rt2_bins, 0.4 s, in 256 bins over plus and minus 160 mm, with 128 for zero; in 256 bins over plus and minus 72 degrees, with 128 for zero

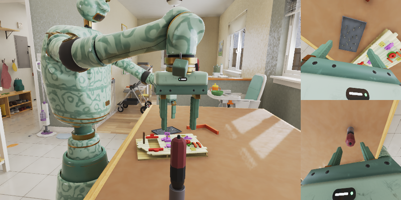R 536 -553 263, 0 0 -100, -97 -22 0, 56. L 468 84 108, 0 0 -100, 62 -79 0, 108. Base. Camera 536 -992 410, -15 97 -20, 99 15 0

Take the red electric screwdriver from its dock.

0 129 126 90 128 127 139 125 128 128 128 128 128 128 5 128 128 128
